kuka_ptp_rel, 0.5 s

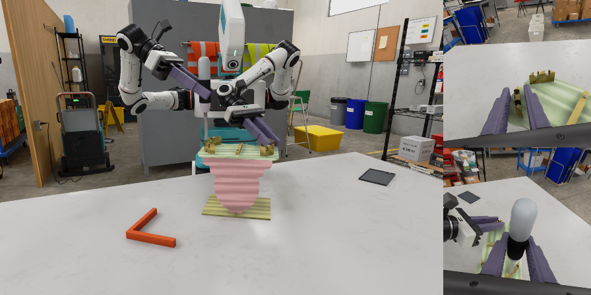R joints 92 29 -41 59 -78 90 -36, 614 -121 346, 25 79 -56, 95 -31 -1, 32. L joints 130 -6 -127 90 -103 83 121, 597 68 199, 76 46 -47, 52 -86 0, 26. Torso joints 208. Base. Camera 1388 -146 409, -96 8 -27, 8 100 0

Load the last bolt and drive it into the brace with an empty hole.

R: PTP_REL {A1 1.14, A2 -0.43, A3 -0.06, A4 -1.21, A5 0.03, A6 0.63, A7 -0.04}
R: GRIP(0.0)
